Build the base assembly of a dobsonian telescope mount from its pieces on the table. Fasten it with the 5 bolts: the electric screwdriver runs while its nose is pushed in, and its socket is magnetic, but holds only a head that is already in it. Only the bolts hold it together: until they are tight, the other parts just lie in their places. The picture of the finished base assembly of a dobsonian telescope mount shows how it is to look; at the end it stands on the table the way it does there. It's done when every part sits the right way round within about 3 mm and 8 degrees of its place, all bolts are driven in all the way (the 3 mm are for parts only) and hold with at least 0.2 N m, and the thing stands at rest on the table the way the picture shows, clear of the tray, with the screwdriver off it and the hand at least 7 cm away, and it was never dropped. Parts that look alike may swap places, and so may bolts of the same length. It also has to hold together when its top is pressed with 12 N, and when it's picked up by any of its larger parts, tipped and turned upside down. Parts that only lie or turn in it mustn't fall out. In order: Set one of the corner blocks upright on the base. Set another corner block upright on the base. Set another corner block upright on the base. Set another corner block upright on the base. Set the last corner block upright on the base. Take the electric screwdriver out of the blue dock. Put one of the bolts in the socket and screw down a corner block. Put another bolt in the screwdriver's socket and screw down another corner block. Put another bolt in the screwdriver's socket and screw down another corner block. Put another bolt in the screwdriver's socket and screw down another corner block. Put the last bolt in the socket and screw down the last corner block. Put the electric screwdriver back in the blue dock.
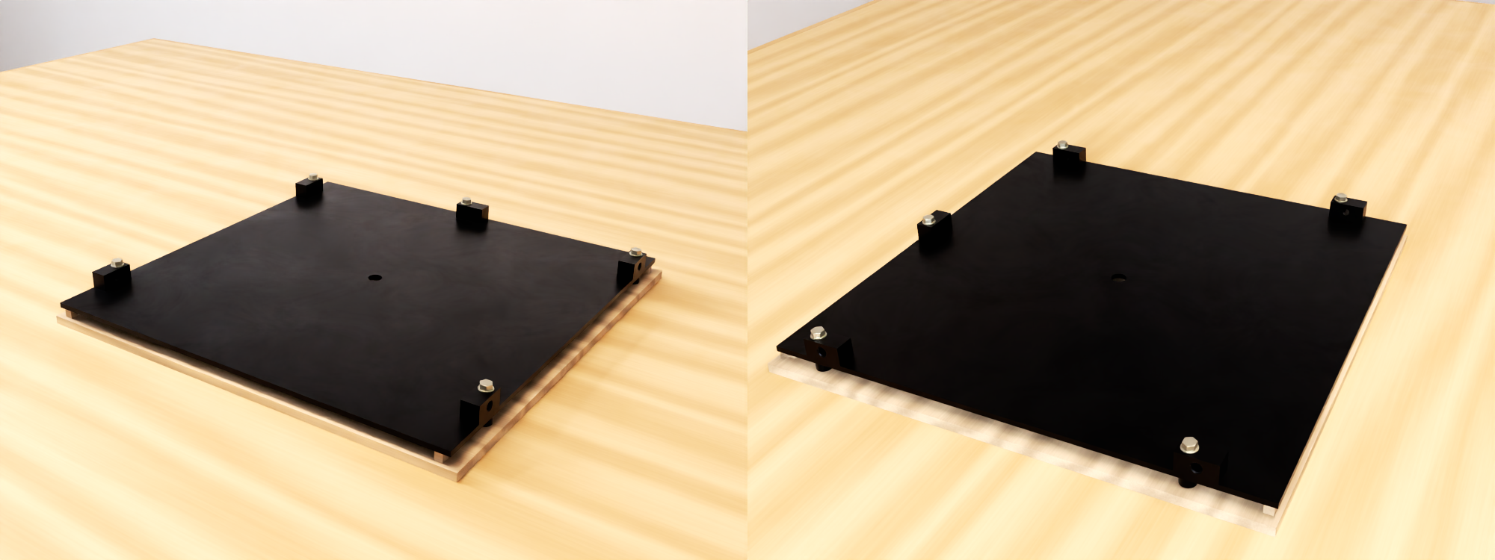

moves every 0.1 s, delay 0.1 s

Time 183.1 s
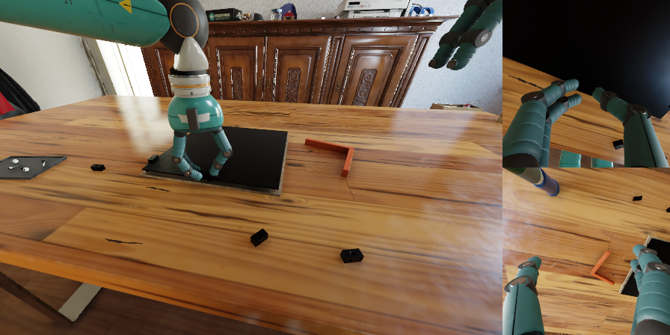C532 R574501311500600500400500493126t500425646i512574647m488574647e627447259 L475552326500600500599500514016t500517645i512482646m488486645e412478287

L500501500
hold
Lt500497499
hold
hold
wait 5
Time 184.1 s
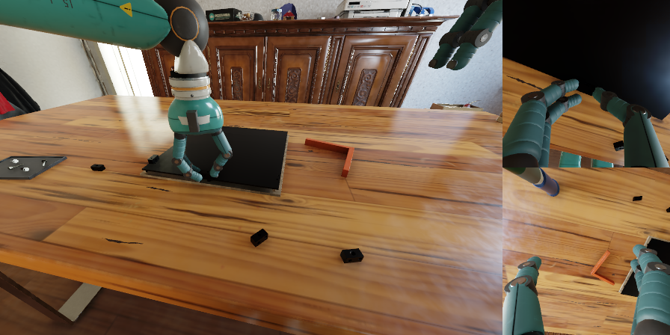C532 R574501312500600500400500493126t500425646i512574647m488574647e627447259 L475552326500600500599500514016t500517645i512482646m488486645e412479287

hold
hold
hold
hold
hold
hold
hold
hold
hold
hold
hold
hold
L501500500
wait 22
Lt500498500i500504499
Lt500499500i500501500
Lt500501500i500499500m500499500
Lt500503500i500498500m500497500
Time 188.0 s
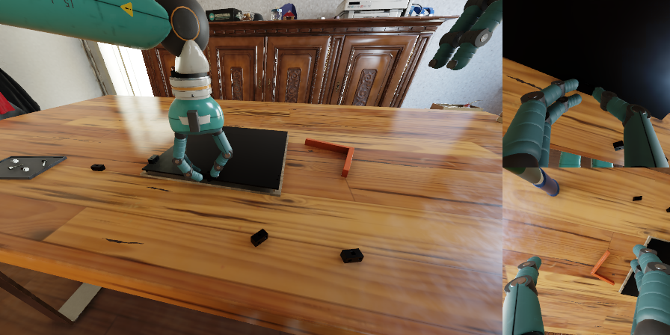C532 R574501311500600500400500493126t500425646i512574647m488574647e627447259 L475552326500600500599500514017t500517645i512481646m488486645e412479287

Lt500504500i500497500m500496500
Lt500505500i500496500m500494500
Lt500504500i500495500m500494501
Lt500503500i500495500m500495501
Lt500502500i500496500m500496501
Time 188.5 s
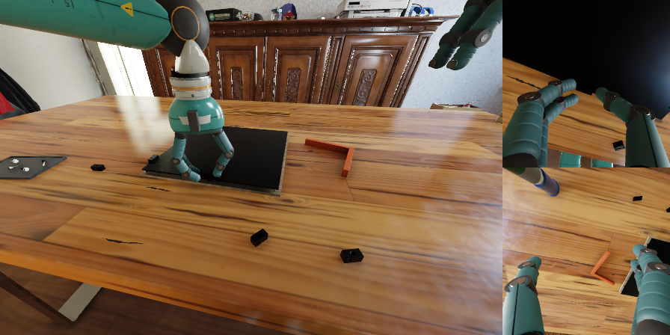C532 R574501311500600500400500493126t500425646i512574647m488574647e627447259 L475552326500600500599500514027t500523645i512477646m488480645e412479287

Li500497500
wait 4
Li500501500
hold
hold
Li500501500
Lt500501500
hold
hold
hold
Lt500499500i500501500
Lt500495499i500503500m500503500
hold
Lt500495499i500504499m500503499
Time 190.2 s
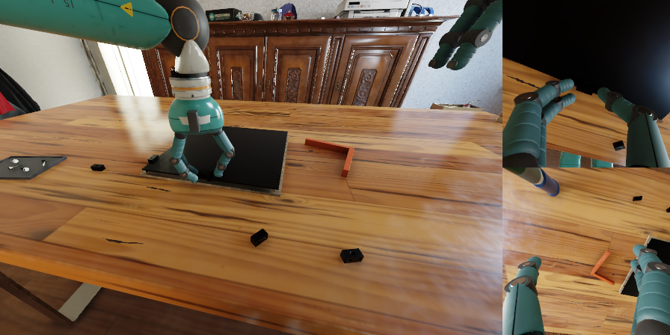C532 R574501312500600500400500493126t500425646i512574647m488574647e627447259 L475552326500600500599500514032t500525645i512475646m488477646e412479287

Lt500503501i500500501m500498500
Li500499500
Lm500497501
hold
Lt500502500i500499500
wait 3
